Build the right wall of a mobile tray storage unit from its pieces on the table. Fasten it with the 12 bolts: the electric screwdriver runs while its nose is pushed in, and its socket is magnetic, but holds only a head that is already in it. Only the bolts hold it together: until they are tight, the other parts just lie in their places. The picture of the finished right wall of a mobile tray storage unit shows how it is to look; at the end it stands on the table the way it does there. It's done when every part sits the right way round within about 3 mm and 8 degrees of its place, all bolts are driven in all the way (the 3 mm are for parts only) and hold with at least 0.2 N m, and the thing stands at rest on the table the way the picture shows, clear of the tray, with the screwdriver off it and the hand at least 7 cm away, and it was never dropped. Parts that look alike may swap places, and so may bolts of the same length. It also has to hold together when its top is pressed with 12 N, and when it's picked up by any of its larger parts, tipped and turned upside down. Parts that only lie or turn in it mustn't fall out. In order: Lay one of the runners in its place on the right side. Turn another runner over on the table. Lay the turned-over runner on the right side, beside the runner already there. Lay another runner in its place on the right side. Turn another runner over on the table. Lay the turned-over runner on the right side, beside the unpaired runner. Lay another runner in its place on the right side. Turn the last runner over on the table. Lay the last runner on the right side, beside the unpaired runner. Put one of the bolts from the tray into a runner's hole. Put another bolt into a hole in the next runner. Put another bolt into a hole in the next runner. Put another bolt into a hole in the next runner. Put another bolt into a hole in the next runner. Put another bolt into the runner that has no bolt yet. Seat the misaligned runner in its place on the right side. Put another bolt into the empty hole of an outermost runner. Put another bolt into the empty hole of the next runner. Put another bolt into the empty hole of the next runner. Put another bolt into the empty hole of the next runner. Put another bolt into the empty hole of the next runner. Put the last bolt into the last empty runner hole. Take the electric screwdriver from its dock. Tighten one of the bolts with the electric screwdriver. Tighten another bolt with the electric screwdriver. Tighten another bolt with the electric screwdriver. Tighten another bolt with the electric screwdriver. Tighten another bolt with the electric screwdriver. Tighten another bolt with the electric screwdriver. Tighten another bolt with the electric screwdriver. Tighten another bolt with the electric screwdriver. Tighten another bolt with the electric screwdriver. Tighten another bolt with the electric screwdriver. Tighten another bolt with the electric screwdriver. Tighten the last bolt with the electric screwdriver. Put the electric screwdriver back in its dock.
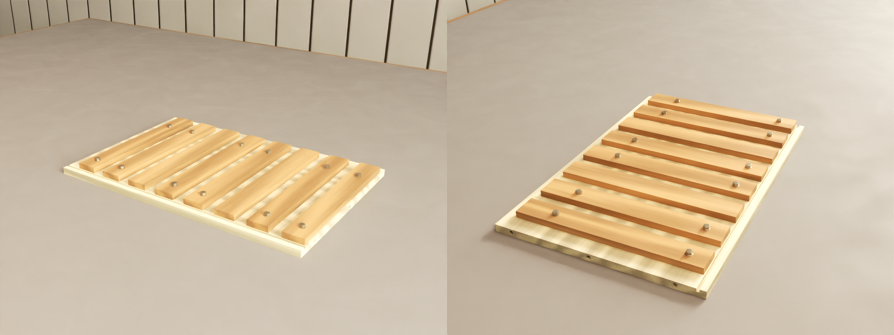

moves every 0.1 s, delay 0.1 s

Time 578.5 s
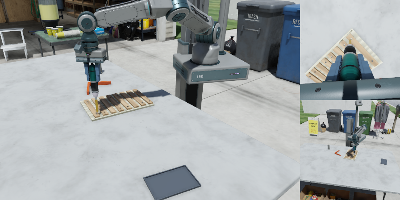C527 R441598486500600501401500517030e525528511

R497500499
R499502500
R500504500
R501505500
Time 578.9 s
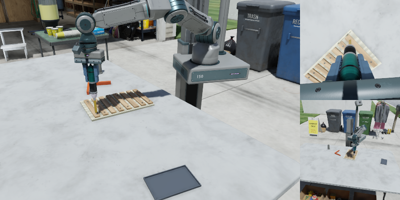C527 R440599486500600500401500517030e524529511

R500505500
R500506500
R500506500
hold
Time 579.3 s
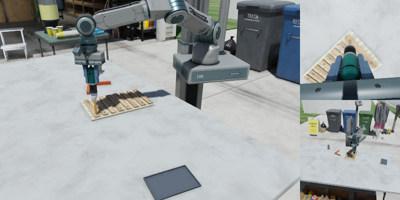C527 R440600486500600500401500517030e524530511

R500504500
hold
hold
R500504500
